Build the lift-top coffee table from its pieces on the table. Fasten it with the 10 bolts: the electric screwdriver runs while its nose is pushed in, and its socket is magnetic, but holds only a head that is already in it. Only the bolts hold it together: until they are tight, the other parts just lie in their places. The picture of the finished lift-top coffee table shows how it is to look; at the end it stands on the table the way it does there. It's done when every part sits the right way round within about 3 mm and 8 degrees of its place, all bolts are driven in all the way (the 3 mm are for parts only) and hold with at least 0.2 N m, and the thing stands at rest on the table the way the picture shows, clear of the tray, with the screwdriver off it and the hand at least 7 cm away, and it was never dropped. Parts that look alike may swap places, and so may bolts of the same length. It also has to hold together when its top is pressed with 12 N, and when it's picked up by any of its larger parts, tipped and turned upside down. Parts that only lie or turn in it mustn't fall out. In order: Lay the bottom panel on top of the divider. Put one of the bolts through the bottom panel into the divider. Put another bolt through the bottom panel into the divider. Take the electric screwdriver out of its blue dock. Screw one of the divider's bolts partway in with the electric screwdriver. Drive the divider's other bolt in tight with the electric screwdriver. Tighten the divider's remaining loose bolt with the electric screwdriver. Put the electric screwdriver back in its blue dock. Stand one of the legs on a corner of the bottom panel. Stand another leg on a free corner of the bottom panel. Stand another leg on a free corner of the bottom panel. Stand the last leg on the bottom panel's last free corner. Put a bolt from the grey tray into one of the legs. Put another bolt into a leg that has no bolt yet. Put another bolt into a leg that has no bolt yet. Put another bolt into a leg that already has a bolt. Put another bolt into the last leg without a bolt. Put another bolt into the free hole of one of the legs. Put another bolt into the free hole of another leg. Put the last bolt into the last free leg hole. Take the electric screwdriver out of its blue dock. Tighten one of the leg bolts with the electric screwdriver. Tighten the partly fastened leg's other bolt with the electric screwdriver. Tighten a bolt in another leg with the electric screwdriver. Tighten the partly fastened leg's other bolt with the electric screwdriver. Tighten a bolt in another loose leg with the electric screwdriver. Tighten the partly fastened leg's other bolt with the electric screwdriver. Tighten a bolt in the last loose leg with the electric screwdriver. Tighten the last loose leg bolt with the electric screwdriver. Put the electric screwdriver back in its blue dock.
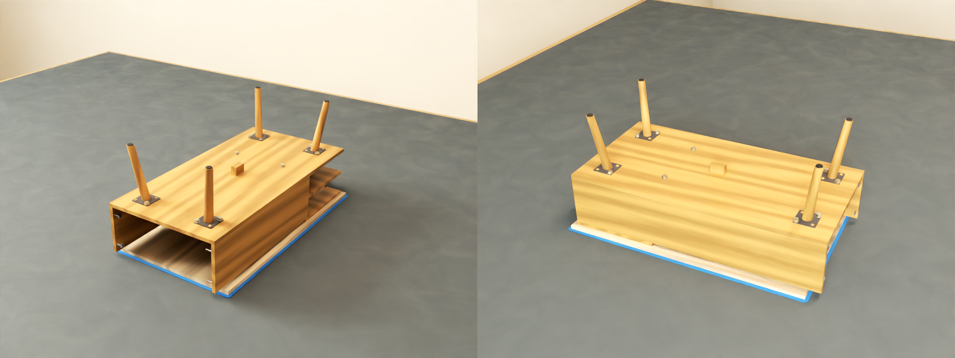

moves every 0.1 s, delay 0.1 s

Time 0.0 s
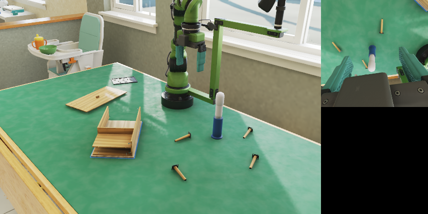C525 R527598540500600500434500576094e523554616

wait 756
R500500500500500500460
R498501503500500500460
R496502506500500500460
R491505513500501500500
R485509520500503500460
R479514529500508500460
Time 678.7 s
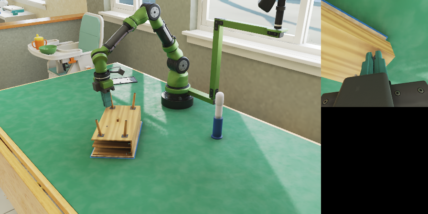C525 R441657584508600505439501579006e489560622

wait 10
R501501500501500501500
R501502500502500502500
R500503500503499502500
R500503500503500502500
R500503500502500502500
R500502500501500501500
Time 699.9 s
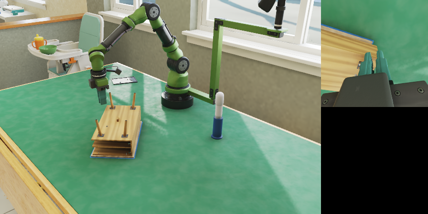C525 R434657596503600506464495593011e490559626

R490502535496540503500
R492503532496540503500
R493503532495540503500
R494503532494540502500
R495503531494540501500
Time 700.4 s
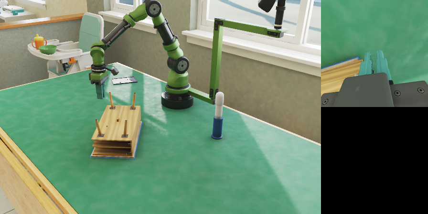C525 R429659614498600497537504593011e492556632

R495503531494540500500
R497503531494539499500
R499504532493539498500
R500504532493539498500
R501502532493540497500
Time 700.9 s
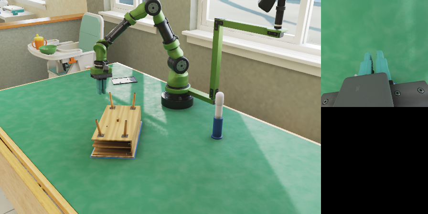C525 R427661631494599487590511542011e492556636

R502501530492539496500
R502501528492539495500
R504502527492539494500
R506503527491539494500
R506502527491538494500
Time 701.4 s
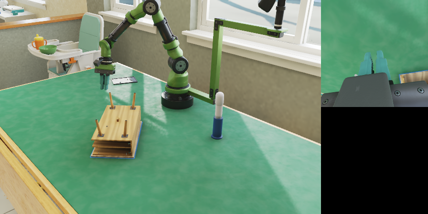C525 R429662647490597478595503469011e491556640

R506501526491538493500e496501511
R506501525490538492500
R506501525490538491500
R505501525489537490500
R504500524489537489500
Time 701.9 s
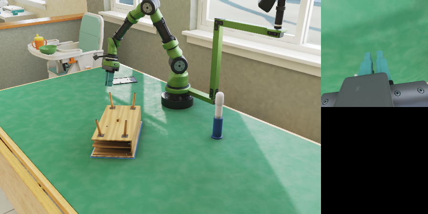C525 R432662661485594469550480416011e488557645

R504500523489537489500
R504499523489536488500
R504499524489535488500
R503499523489534488500
R503499521489531488500
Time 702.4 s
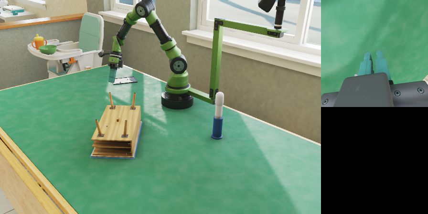C525 R434662674481590460482457411011e481561649

R502498519490528489500
R502498517491525489500
R501498516491523490500
R501499515491522490500
R501499516492521491500
